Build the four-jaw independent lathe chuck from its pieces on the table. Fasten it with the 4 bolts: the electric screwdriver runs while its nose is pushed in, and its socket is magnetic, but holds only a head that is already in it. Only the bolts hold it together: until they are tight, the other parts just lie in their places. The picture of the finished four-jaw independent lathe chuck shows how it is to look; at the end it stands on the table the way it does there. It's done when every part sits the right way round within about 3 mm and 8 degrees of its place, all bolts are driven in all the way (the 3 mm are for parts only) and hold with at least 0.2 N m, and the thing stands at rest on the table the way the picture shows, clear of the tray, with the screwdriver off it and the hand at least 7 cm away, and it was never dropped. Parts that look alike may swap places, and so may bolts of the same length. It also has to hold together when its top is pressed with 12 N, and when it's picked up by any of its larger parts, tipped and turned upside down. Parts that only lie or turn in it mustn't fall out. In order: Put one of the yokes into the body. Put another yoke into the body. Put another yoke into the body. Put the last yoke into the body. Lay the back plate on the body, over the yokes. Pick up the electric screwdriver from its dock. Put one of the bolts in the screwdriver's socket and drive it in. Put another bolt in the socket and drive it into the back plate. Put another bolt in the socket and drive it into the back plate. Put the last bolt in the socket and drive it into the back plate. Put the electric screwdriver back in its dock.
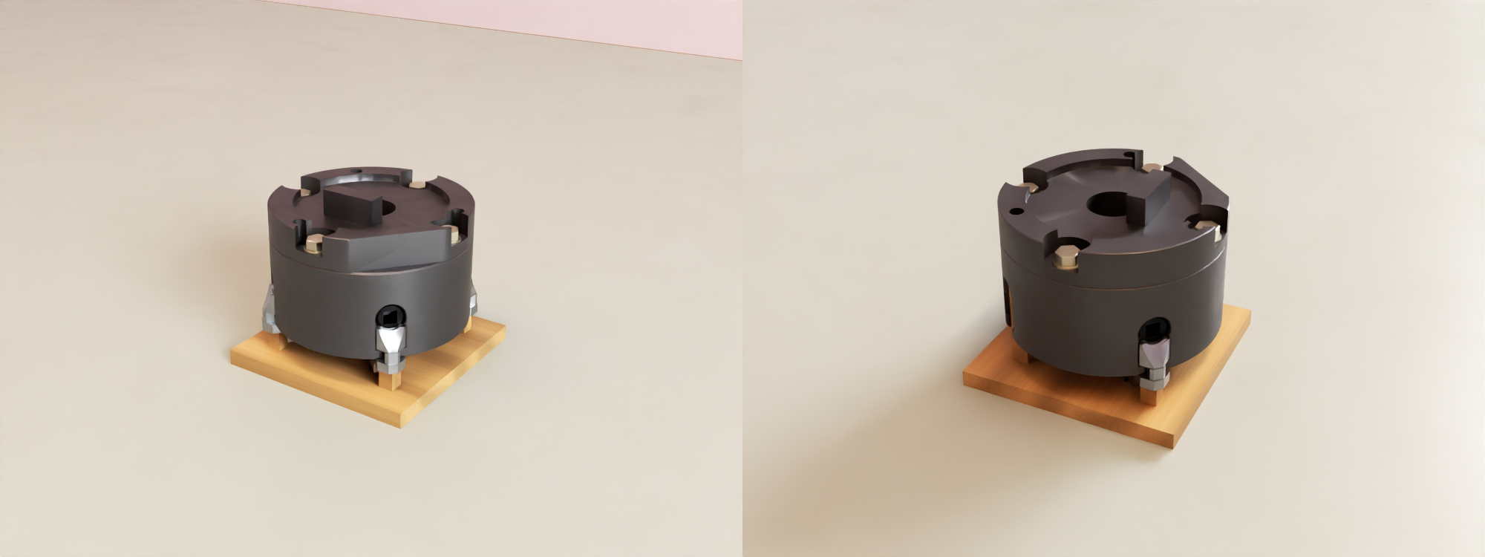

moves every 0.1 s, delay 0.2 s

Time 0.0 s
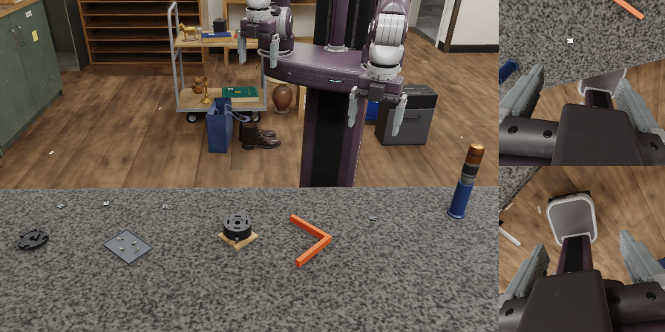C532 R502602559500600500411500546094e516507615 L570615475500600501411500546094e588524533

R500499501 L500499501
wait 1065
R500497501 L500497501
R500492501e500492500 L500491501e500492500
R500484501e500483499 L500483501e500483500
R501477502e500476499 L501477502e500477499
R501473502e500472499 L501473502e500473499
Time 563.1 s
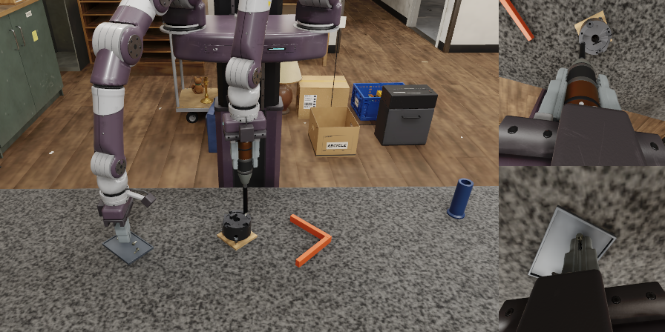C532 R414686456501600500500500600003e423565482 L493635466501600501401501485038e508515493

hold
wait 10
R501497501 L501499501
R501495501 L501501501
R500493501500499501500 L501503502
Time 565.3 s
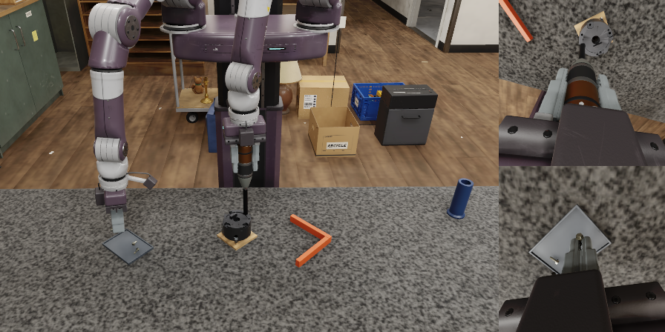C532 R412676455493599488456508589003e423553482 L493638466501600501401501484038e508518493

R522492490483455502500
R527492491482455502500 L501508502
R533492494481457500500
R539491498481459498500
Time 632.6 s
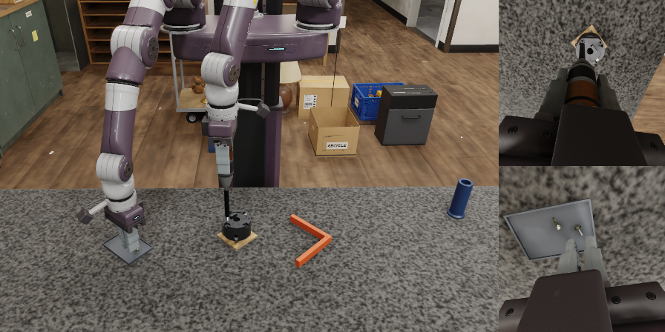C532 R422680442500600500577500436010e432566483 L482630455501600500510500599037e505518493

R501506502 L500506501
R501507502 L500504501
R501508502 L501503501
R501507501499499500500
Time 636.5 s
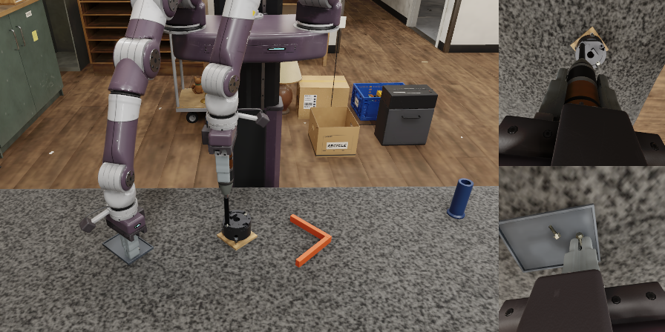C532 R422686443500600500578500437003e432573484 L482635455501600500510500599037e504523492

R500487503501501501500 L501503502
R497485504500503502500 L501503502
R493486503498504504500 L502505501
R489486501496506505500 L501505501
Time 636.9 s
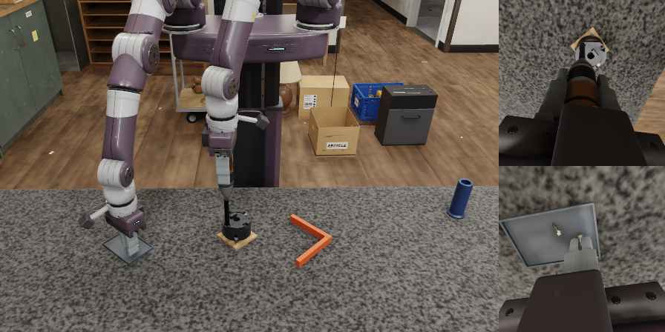C532 R422683443500600500577500436003e432567483 L481637455501600500510500599037e504524491

R487487498493508506500 L501505501
R488489495490510505500 L501506502
R490491493487511504500 L502507502
R496493492485511501500
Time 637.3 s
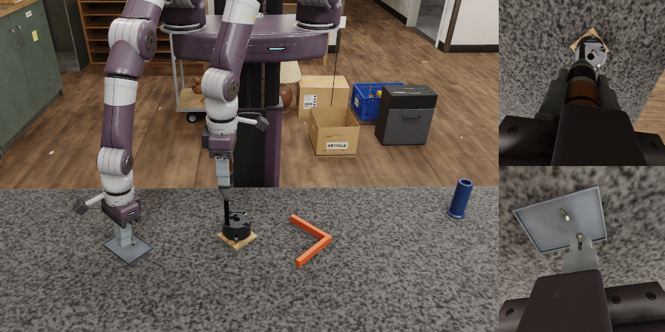C532 R416677443492599492569500428003e431561484 L481638455501600500510499599037e503525491

R502494490484510497500 L502508502500500501500
R504494490483509495500
R504493490483509494500
R506493491483509493500
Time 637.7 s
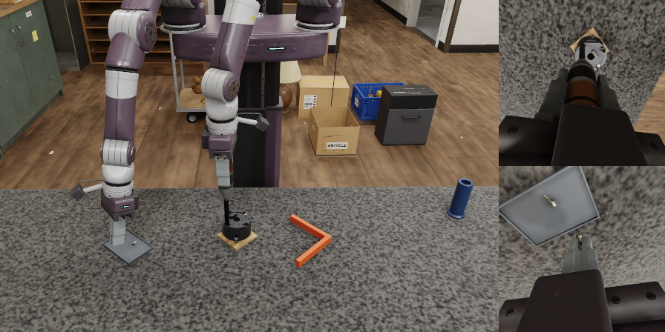C532 R415674439490595471557481420003e430558487 L481638455501600500510500599037e504526491

R508493492483509492500
R513493494484507488500
R521493496486505483500
R530494500488504479500
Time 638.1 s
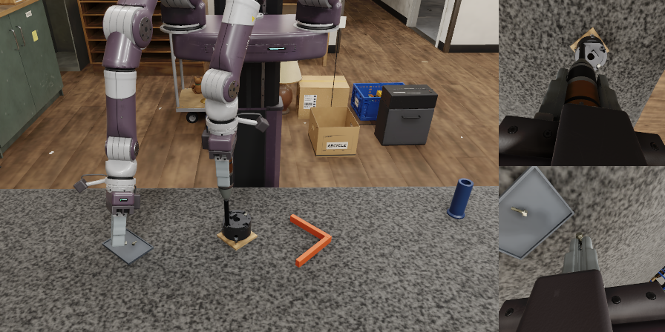C532 R418672435495586449542455421003e428557487 L481638455501600500510499599037e504526491

R536494504490502476500
R540494510493501472500
R543493515497499469500
R545493521501498468500
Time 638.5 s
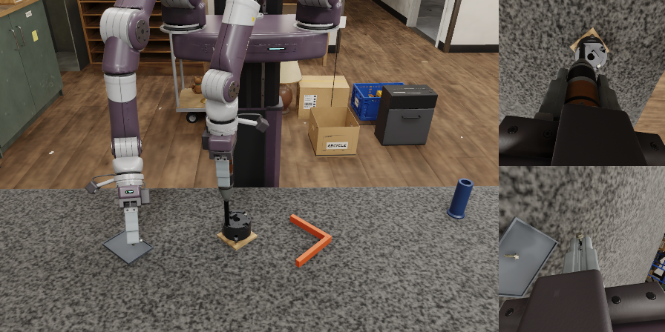C532 R431669435518574435518433428003e425559488 L481638455501600500510500599037e504526491

R545493526504497467500
R544493533507496466500
R543493538511494466500
R541493543515493466500
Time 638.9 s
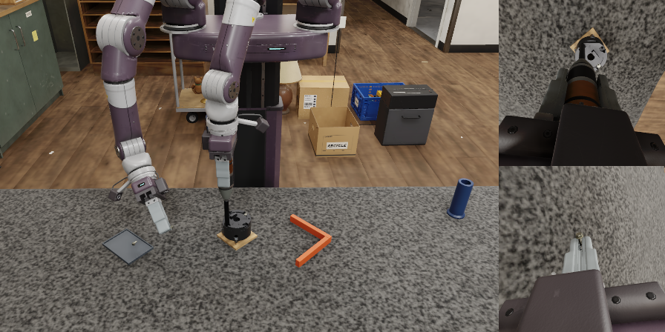C532 R450666445551559438486434426003e422564488 L482638455501600500511500599037e504526491

R538492547518491467500
R532493548519491471500
R525494545519491475500
R519496539517491481500
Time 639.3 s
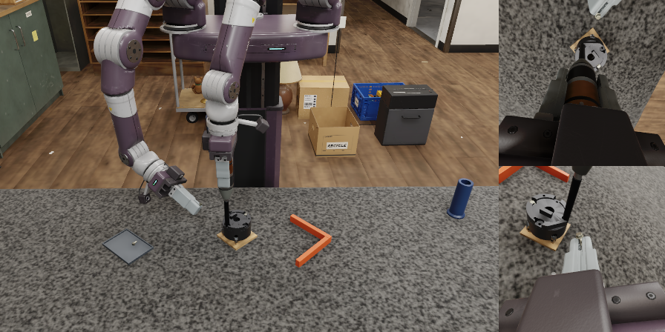C532 R467663464581539456469466412003e419573491 L482639455501600500510500599037e504526491

R513497531514492486500
R508498521510494491500
R505499513506496495500
R503499506
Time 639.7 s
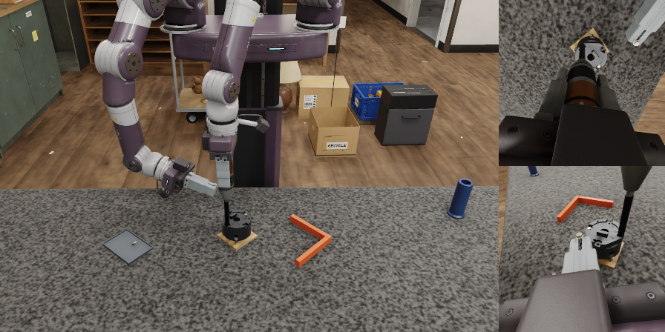C532 R474661479593524473474496404003e418579493 L482639455501600500510500599037e504526491

hold
R501500501
hold
hold
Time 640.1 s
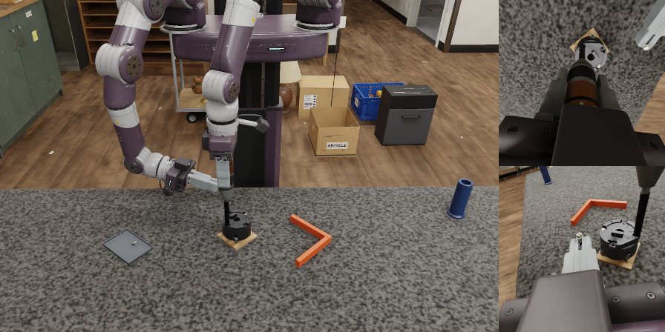C532 R475661481595522476476500403003e418579493 L482639455501600500510500599037e504526491

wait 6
L501501501
L501498501
L501492502
L501486502
L501478502
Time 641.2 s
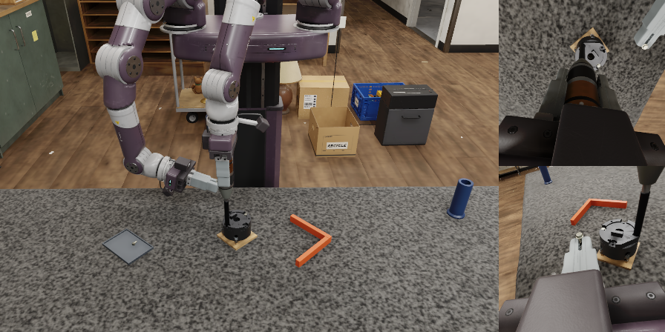C532 R474661481595522476476500403003e418580493 L482637455501600500510500599037e504525491

L501472501
L501469503
L500469505
L499472509
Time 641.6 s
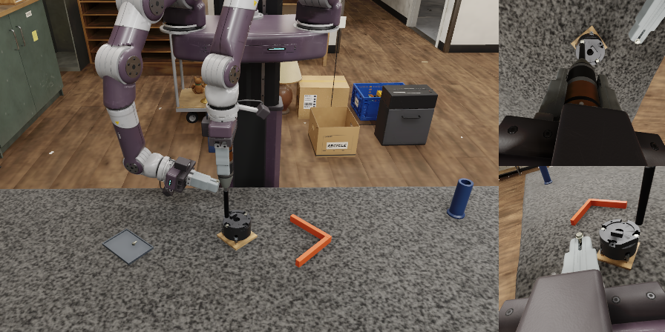C532 R474661481595522476476500403003e418579493 L482627455501600500511500599037e505516494

L498476514
L496480520
L495485525
L494490530501499500500
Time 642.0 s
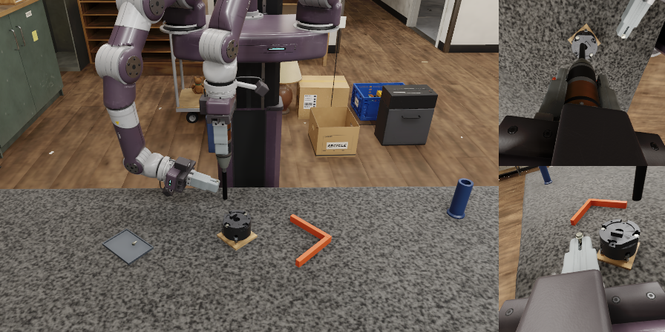C532 R474661481595522476476500403003e418579493 L480617461501600500510500599037e506507499

L493494533
L494496531
L495497527
L496498521500499500500
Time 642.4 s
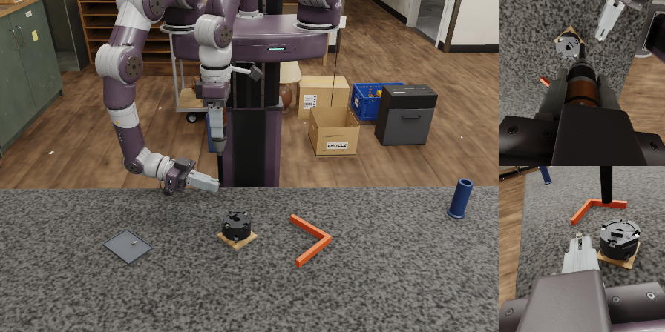C532 R474661481595522476476500403003e418579493 L477614474501600500510500600037e504501506

L498498515
L499498509
L499498505
hold
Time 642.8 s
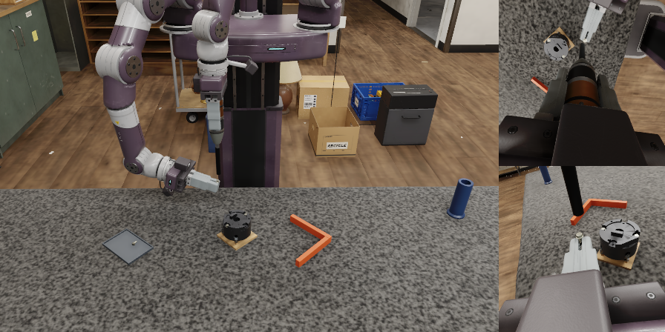C532 R474661481595522476476500403003e418579493 L475614480501600500509500600037e502499510

hold
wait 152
L501501502
L500506502
L499509501
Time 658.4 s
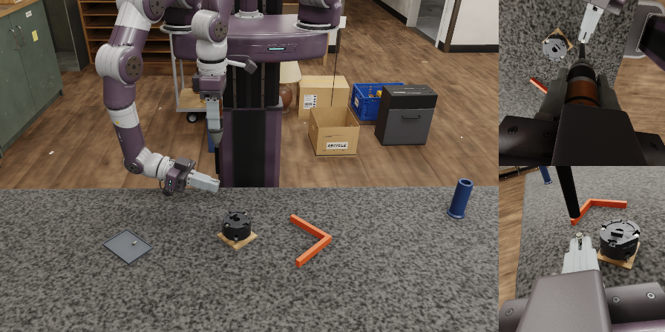C532 R474661481595522476476500403003e418579493 L475614480501600500509500600037e502500510

L500508501
L501506502
L502504502
L502503501
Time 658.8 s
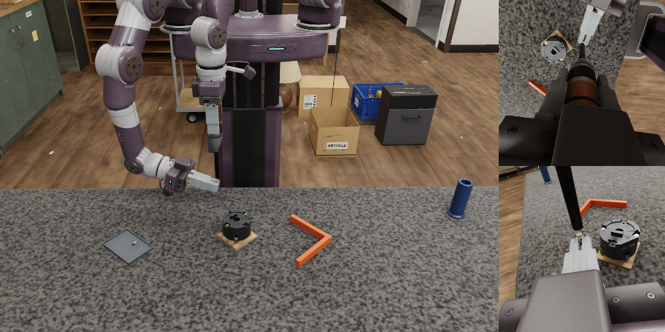C532 R474661481595522476476500403003e418579493 L474618481501600500509500600037e500503508

L501502500
L501500500500491500500
L502500501500477500500
L502500502499468500500
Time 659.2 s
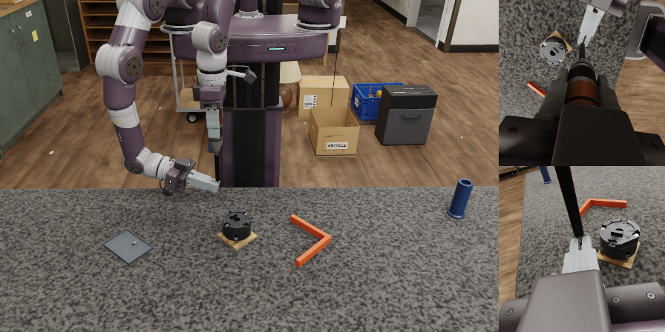C532 R475661481595522476476500403003e418579493 L474620480501600501507499600037e500504508

L501500503499466500500
L500499502500466500500
L500499501500466500500
L500499500500466500500
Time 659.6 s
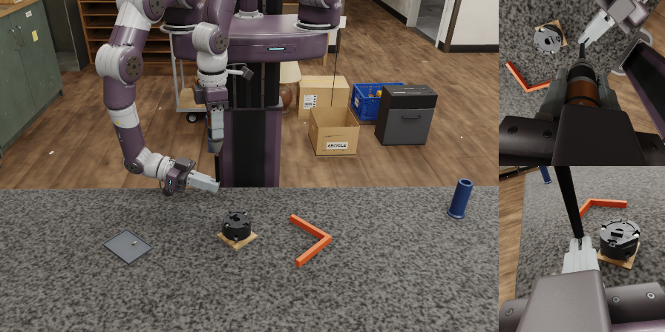C532 R475661481595522477476500403003e418579493 L475621481501600500461500592037e500504508

L501499500500466500500
L502499500500466500500
L502499501499466500500
L501499502499466500500
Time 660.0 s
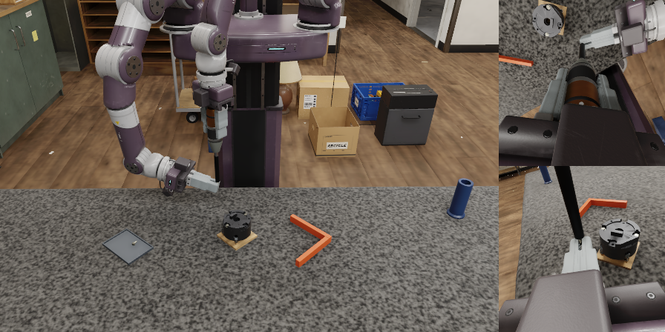C532 R474661481595522476476500403002e418579493 L474621481501600501420500560037e500504507

L501499502499466500500
L501499501500466500500
L501499501500466500500
L501499501499475500500
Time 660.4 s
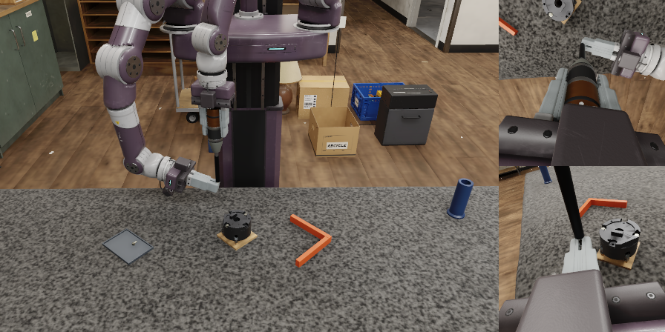C532 R475661481595522476476500403002e418579493 L474621481500600501401500512037e500504508

hold
L501499501500498500500
hold
hold
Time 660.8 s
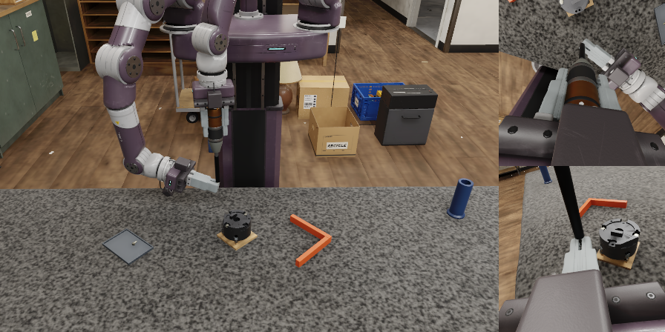C532 R475661481595522476476500403002e418579493 L474621481500600501401500483037e500504508

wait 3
L501498501
L501497501
L501496501
hold
R501499501500500500500
